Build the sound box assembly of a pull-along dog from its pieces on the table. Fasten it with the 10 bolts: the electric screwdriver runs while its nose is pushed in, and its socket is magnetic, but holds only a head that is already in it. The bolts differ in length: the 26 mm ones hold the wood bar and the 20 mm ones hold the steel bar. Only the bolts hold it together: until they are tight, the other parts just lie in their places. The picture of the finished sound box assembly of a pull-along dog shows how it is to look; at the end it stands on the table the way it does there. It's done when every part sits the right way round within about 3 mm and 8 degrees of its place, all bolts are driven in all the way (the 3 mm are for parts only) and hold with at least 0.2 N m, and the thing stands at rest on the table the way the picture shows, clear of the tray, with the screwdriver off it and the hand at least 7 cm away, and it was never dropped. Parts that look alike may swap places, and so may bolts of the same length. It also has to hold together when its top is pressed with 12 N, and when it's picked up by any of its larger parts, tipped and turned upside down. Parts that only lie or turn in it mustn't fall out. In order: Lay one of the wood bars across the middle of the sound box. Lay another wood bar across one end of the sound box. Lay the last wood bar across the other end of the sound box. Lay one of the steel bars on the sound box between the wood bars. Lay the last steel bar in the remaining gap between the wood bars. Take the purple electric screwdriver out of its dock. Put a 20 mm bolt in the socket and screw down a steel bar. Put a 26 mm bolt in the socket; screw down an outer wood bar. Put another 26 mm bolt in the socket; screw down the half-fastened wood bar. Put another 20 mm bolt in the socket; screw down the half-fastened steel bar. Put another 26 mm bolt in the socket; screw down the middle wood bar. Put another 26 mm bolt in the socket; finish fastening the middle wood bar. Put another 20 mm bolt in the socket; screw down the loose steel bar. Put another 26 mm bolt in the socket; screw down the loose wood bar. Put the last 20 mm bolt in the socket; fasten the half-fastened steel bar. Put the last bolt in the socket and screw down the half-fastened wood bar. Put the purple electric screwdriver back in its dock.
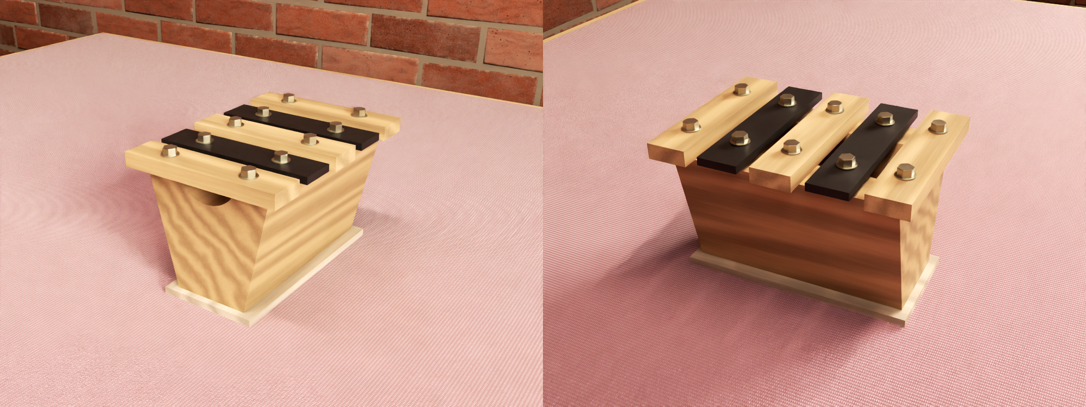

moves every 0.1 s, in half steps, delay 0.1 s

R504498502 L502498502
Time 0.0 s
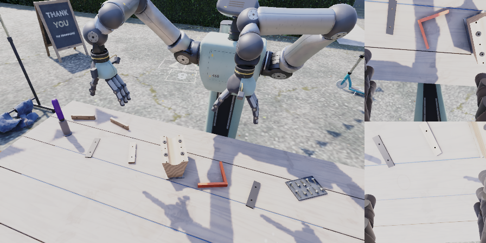C538 R431611430500600500595500468126t500425645i523574647m500574647r477574647e452538503 L551610406500600500405500532126t500576645i523426647m500426647r477426647e622537429

hold
L504500502
hold
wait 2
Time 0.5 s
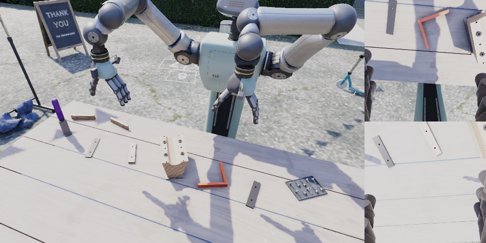C538 R431611430501600500595499468126t500425645i523574647m500574647r477574647e452538503 L551610406500600500405500532126t500576645i523426647m500426647r477426647e622537429

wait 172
R502496502 L502496502
R502488502 L502488502
R502476502e500478494 L502476502e498478498
R504462502e498462494 L504464502e498464496
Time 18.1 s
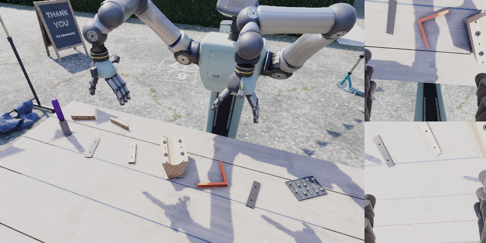C538 R431609430501600500595499468126t500425645i523574647m500574647r477574647e453537503 L551608406500600500405500532126t500576645i523426647m500426647r477426647e622537430

R504452502e496452494 L504454502e498452494
R504446502e498446492 L504448502e498448496
R502438500e500438492 L502438500e498438496
R502432502e496430494 L502434500e498430494
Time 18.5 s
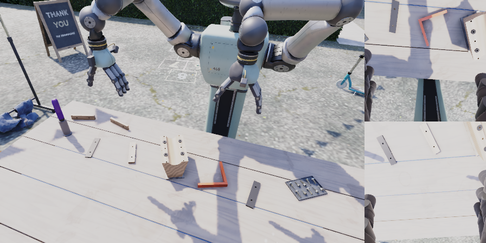C538 R431598430501600499595499468126t500425645i523574647m500574647r477574647e453528503 L551597406500600500405500532126t500576645i523426647m500426647r477426647e622527430

R504430502e492424494 L502432502e498424490
R504430502e488416493 L502430502e501418484
R502436500e488412491 L504436502e501420478
R502438500e488408491 L502438502e501420472
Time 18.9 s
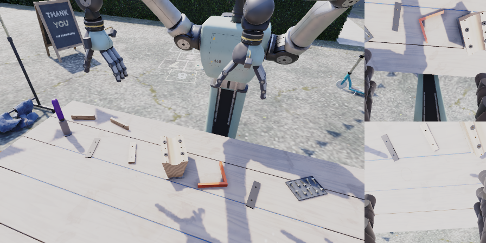C538 R431584430500600498595499468126t500425645i523574647m500574647r477574647e454517503 L551583406500600500405500532126t500576645i523426647m500426647r477426647e621515432

R502448500e486410489 L502448502e502426466
R502456500e487416487 L502458500e504434464
R502470498e487428487 L504472500e504446462
R502484498e486444489 L504484502e504460466
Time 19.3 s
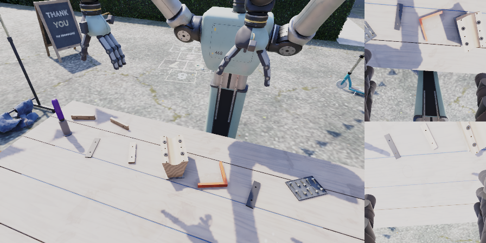C538 R431573430500600498595499468126t500425645i523574647m500574647r477574647e454506503 L551572406500600500405500532126t500576645i523426647m500426647r477426647e621504433

Re488462491 Le503474472
hold
L502500502
hold
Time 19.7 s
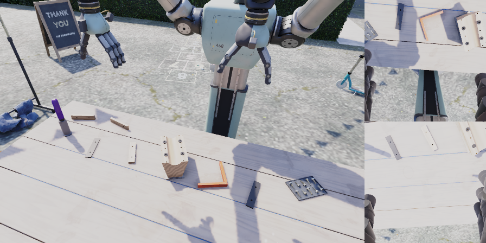C538 R431573430501600500595499468126t500425645i523574647m500574647r477574647e453499503 L551572406500600500405500532126t500576645i523426647m500426647r477426647e622499429

hold
hold
hold
hold
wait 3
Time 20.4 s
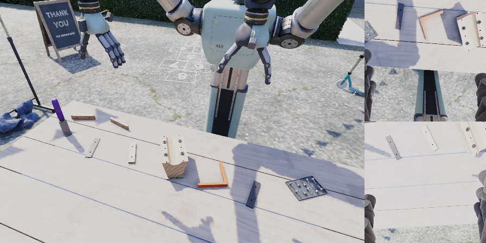C538 R431573430501600500595499468126t500425645i523574647m500574647r477574647e453500503 L551571406500600500405500532126t500576645i523426647m500426647r477426647e622499430

B498496500
B494487500
B489474500
B484462500
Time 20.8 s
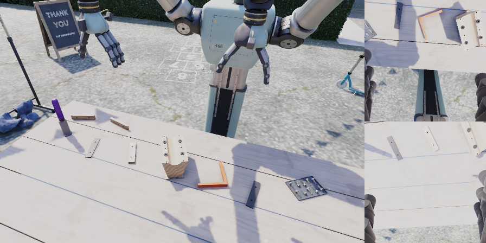C538 R429572432500600500595500468126t500425645i523574647m500574647r477574647e451500505 L549572408500600501405500532126t500576645i523426647m500426647r477426647e620499431

B480453500
B477446500
B476444500
B476444500
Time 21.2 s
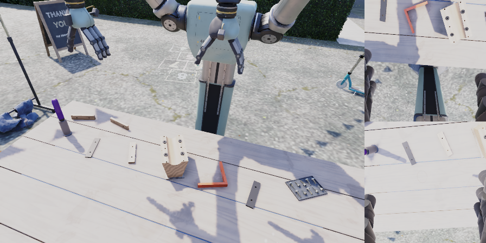C538 R410572448501600500595499468126t500425645i523574647m500574647r477574647e435500519 L530571425500600500405500532126t500576645i523426647m500426647r477426647e604499445

B478449501
B481456501
B484464500
B489476500
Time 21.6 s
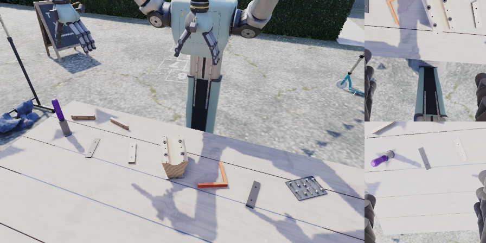C538 R393573464501600500595499468126t500425645i523574647m500574647r477574647e417500534 L513571440501600500405500532126t500576645i523426647m500426647r477426647e587499462

B496489500
hold
R510496494
hold
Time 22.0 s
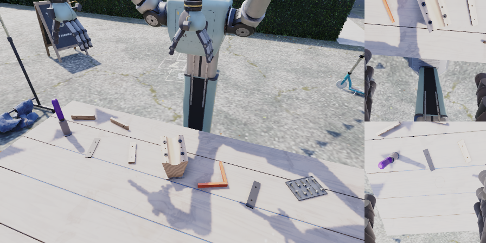C538 R390572466501600500595499468126t500425645i523574647m500574647r477574647e412500539 L510571443500600500405500532126t500576645i523426647m500426647r477426647e581500466

hold
hold
hold
hold
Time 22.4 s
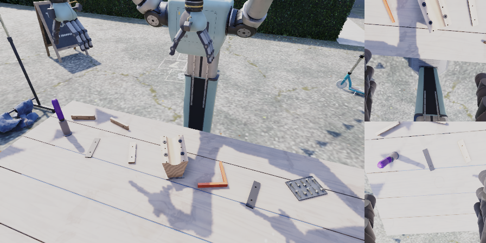C538 R390572467501600500595499468126t500425645i523574647m500574647r477574647e412500539 L510571443500600500405500532126t500576645i523426647m500426647r477426647e581499466

hold
hold
hold
hold
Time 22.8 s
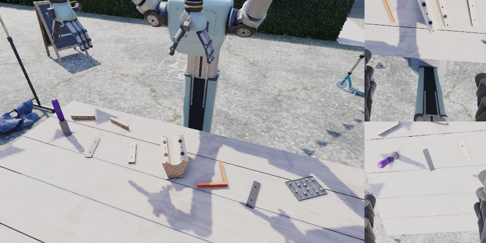C538 R390572466501600500595499468126t500425645i523574647m500574647r477574647e412500539 L510571442500600500405500532126t500576645i523426647m500426647r477426647e581499466

hold
hold
hold
hold
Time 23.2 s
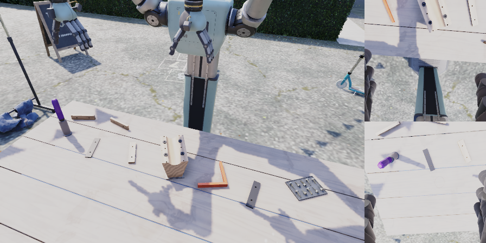C538 R390572467501600500595499468126t500425645i523574647m500574647r477574647e412500539 L510571443500600500405500532126t500576645i523426647m500426647r477426647e581499466

hold
hold
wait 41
R502496504
R498494504498500500500
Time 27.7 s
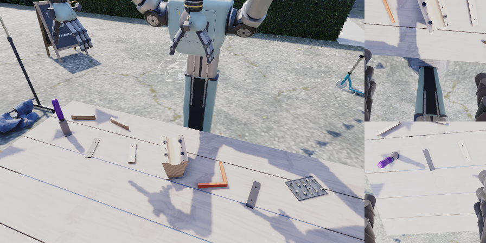C538 R390572466501600500595499468126t500425645i523574647m500574647r477574647e412500539 L510571443500600500405500532126t500576645i523426647m500426647r477426647e581499466

R494492506494498500500
R490488510492498500500
R485484511490498498500
R481480513488496497500e493498526
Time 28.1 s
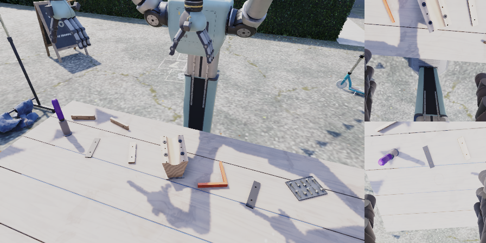C538 R388571467501600495595498469126t500425645i523574647m500574647r477574647e410500542 L510571443500600500405500532126t500576645i523426647m500426647r477426647e581499466

R479480515488496497500
R479478515484494497500
R477476517482494497500e484504547
R475476519480494497500
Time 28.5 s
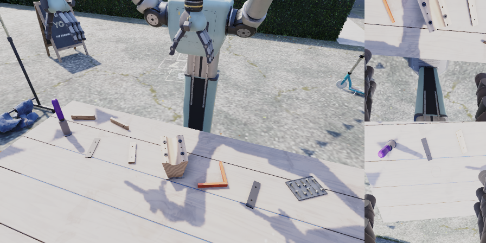C538 R382566470504599485596492474126t500425645i523574647m500574647r477574647e408500551 L510571443500600500405500532126t500576645i523426647m500426647r477426647e581499466

R475476521478492497500e483510557
R475478521476490497500
R477478519472490497500e479522563
R477480517470490497500
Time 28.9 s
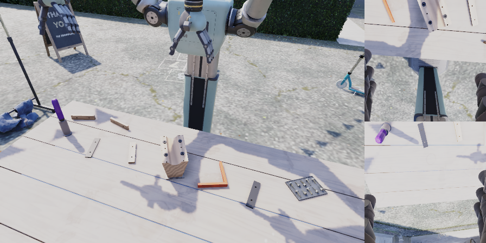C538 R376562474508595468597486482126t500425645i523574647m500574647r477574647e404503564 L510571443500600500405500532126t500576645i523426647m500426647r477426647e581499466

R481484515470488497500e477536563
R483488511468488499500
R490492506468490499500e473552559
R494494498466490498500
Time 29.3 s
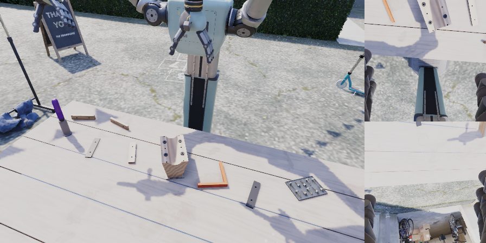C538 R372559476513584448598481494126t500425645i523574647m500574647r477574647e398511579 L510571443500600500405500532126t500576645i523426647m500426647r477426647e581499466

R500498490464490498500e472570549
R509502482464490496500
R517506473464490494500e471586529
R524518465466494492500
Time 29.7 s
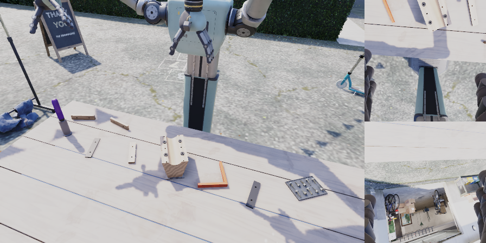C538 R372558472520568429597479507126t500425645i523574647m500574647r477574647e392526590 L510571443500600500405500532126t500576645i523426647m500426647r477426647e581499466

R528540457473498487500e470600501
R526576455485500477500
R526618461501504470500e475594471
R527652471517506467500
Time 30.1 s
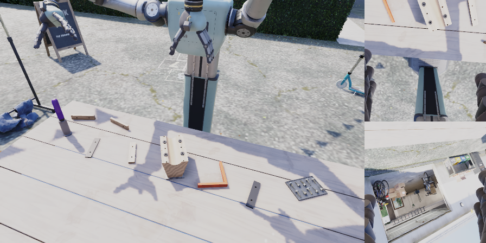C538 R377571462529552420594467512126t500425645i523574647m500574647r477574647e386547591 L510571443500600500405500532126t500576645i523426647m500426647r477426647e581500466

R535672484527506467500e484574459
R544680496533506467500e490562458
R556678504539506470500e492560454 Le496500498
R569674513541502476500
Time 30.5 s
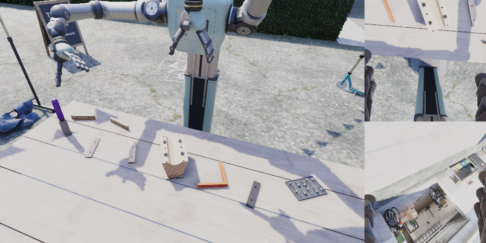C538 R385609459540560430583444499126t500425645i523574647m500574647r477574647e382563583 L510571443500600500405500532126t500576645i523426647m500426647r477426647e581498465

R583676520545500476500e497560442
R589664524543498480500e499548440
R587644532541496486500e503544440
R588632538540492490500e505544438
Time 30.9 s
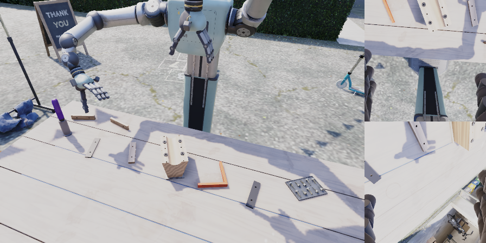C538 R402645463551571451573434480126t500425645i523574647m500574647r477574647e382575572 L510571443500600500405500532126t500576645i523426647m500426647r477426647e581499466

R590622540540490494500e507538432
R588610536538488500500e511536426
R585592526532482507500e516530419
R581578514525478515500e520524409
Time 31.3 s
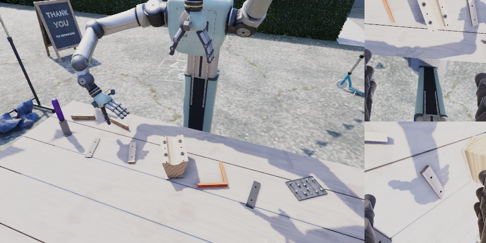C538 R421671471556580478573439468126t500425645i523574647m500574647r477574647e383583559 L510571443500600500405500532126t500576645i523426647m500426647r477426647e581499466

R570556495519476521500
R557536483511474525500e526506407
R547524476505472526500
R535512470501474528500e530490415
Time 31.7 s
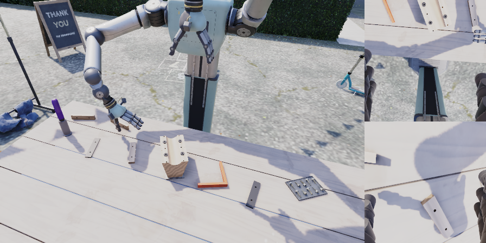C538 R435684470545589497586455477126t500425645i523574647m500574647r477574647e388587540 L510571443500600500405500532126t500576645i523426647m500426647r477426647e581499466

R529506467499476528500
R522498465497476528500e531482425
R518494465497478526500
R511490466495480524500e533480439
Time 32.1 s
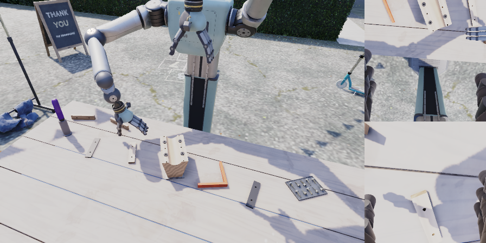C538 R440685462526596503596474494126t500425645i523574647m500574647r477574647e394585523 L510571443500600500405500532126t500576645i523426647m500426647r477426647e581499466

R507490470495482524500
R505488472495484522500
R503490476495486518500e526484461
R501488480495488516500
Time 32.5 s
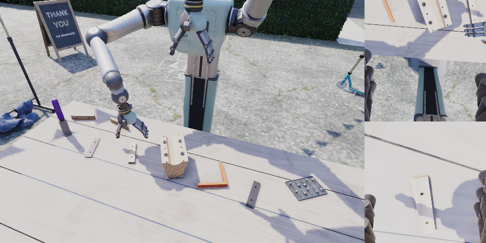C538 R441683455510599502599490508126t500425645i523574647m500574647r477574647e400581513 L510571443500600500405500532126t500576645i523426647m500426647r477426647e581499466

R501490484497492512500
R503492488498494510500
R500494492498496508500
R502494498
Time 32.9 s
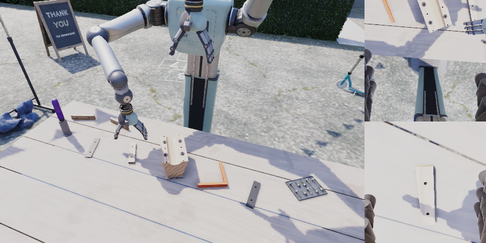C538 R440682452501600500599499514126t500425645i523574647m500574647r477574647e404578508 L510571443500600500405500532126t500576645i523426647m500426647r477426647e581499466

hold
hold
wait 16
Rt500501500i500499500m500499500r500499500 L502500502t500498500i500502500m500502500r500502500
Rt500505500i500495500m500495500r500495500 L496514498t500495500i500505500m500505500r500505500e490504502
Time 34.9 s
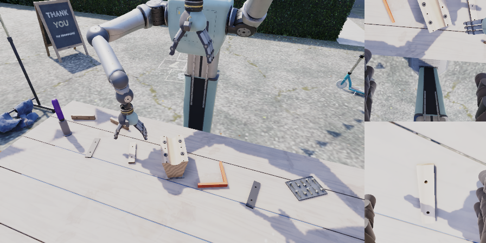C538 R440681451500600500599500514126t500425645i523574647m500574647r477574647e404578507 L510571443500600500405500532126t500576645i523426647m500426647r477426647e581499466

R502500500t500508500i500492500m500492500r500492500e502496494 L490532490t500492500i500508500m500508500r500508500e484504501
Rt500510500i500490500m500490500r500490500 L485554479t500490500i500509500m500509500r500509500e476510493
Rt500510500i500490500m500490500r500490500 L477574469t500490500i500510500m500510500r500510500
Rt500508500i500490500m500490500r500490500 L476588463t500497501i500501500m500501500r500501500
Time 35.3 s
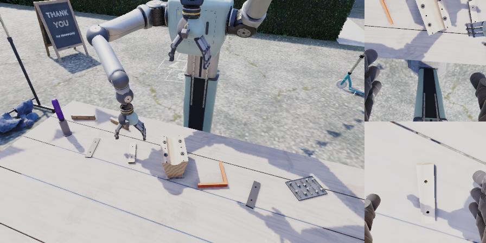C538 R440681451500600500599500514115t500432645i523565647m500565647r477565647e404577506 L508578440501600500405500532115t500568645i523435647m500435647r477435647e579500466

R502498502t500507499i500490499m500490499r500490499 L476594457t500489502i500505501m500505501r500505501
Rt500506499i500489499m500489499r500489499 L476594459t500475502i500513502m500513502r500513502
R500498504t500506500i500489500m500489500r500489500 L476594463t500463500i500520502m500520502r500520502
Rt500507499i500489500m500489500r500489500 L478590461t500468497i500518500m500518500r500518500
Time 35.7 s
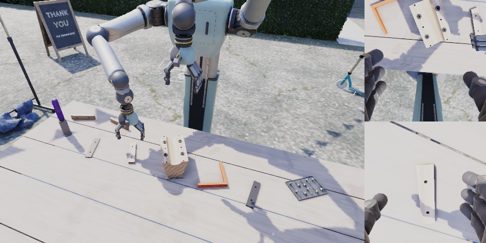C538 R440681451500600500599500514093t500441645i523552646m500552646r477552646e404577507 L502599431501600501405500532095t500556647i523443648m500443648r477443648e571510457

R502496504500498500500t500508499i500489500m500489500r500489500 L480594457t500480496i500512499m500512499r500512499
Rt500509500i500495500m500495500r500495500 L480594459t500526498i500486498m500486498r500486498
Rt500510500i500495500m500495500r500495500 L478598461
Rt500510500i500496500m500496500r500496500 L476596459
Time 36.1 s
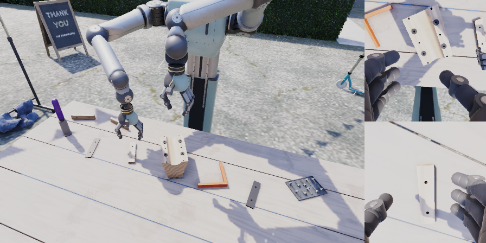C538 R440681452500600500599500515074t500449645i523540646m500540646r477540646e404577507 L497619422501600501405500532057t500532646i523457648m500457648r477457648e562523451

R502498500t500510500i500496500m500496500r500496500 L474594461
Rt500505500i500495500m500495500r500495500 L480580465
Rt500517498i500489499m500489499r500489499 L485562473
Rt500527493i500485497m500485497r500485497 L493538484
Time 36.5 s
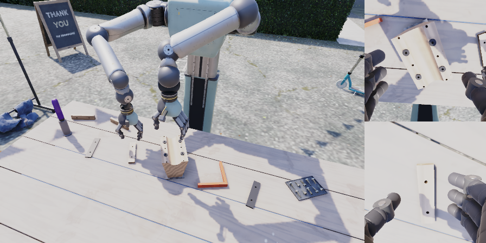C538 R440681451501600500599499515060t500459645i523536646m500536646r477536646e404577507 L491640413501600501405500532098t500558645i523442647m500442647r477442647e551537448

Rt500501500i500503500m500503500r500503500 L498520494e488532497
Ri500508501m500508501r500508501 L500506498
R502498502t500487503
hold
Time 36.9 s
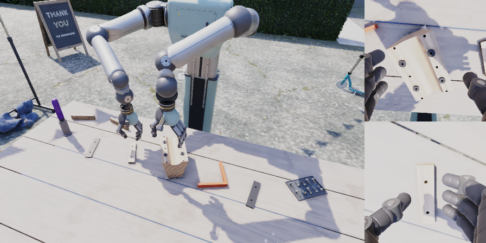C538 R440681452500600500599499515045t500470644i523532646m500532646r477532646e404577507 L490646410500600500405500532100t500559645i523442647m500442647r477442647e549544448

hold
hold
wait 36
R502500500
R504508492
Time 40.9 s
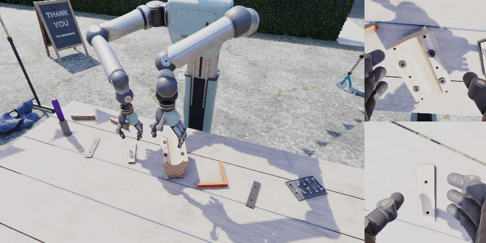C538 R440681451501600500599499515055t500463645i523536646m500536646r477536646e404577507 L490646410500600500405500532100t500559645i523442647m500442647r477442647e549543448

R507518482498502500500
R507526472
R510534464500504500500
R508536464
